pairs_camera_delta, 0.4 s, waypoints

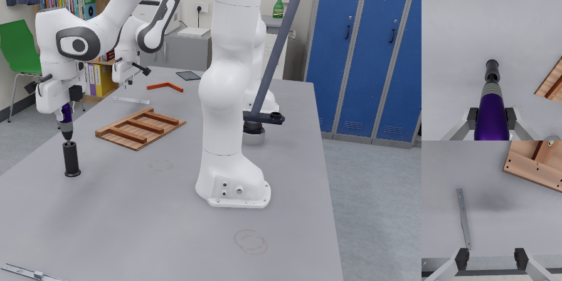R -361 -243 1657, -5 90 44, -23 42 -88, 60. L -416 -79 1099, -4 90 44, 19 -42 89, 35. Camera 632, 5 -90 -44

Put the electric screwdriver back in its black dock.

R: position x=+0 y=+0 z=+0 | L: position x=+0 y=+21 z=+10 rotation rx=+0.0 ry=+0.0 rz=+0.1 grip=-35
